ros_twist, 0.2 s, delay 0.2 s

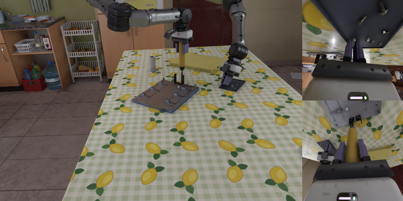R 395 78 202, 0 1 -100, -93 -37 0, 31. L 530 265 22, 1 -43 -90, 100 3 0, 7. Base. Camera 1434 -613 571, -80 38 -47, 46 89 -6

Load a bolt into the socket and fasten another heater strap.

right_twist: {linear: {x: 0.002, y: 0.001, z: -0.005}, angular: {x: 0.00, y: 0.00, z: 0.00}}
right_gripper: {position: 0.000}
left_twist: {linear: {x: 0.000, y: 0.000, z: 0.000}, angular: {x: 0.00, y: 0.00, z: 0.00}}
left_gripper: {position: 0.000}
cmd_vel: {linear: {x: 0.000, y: 0.000}, angular: {z: 0.00}}
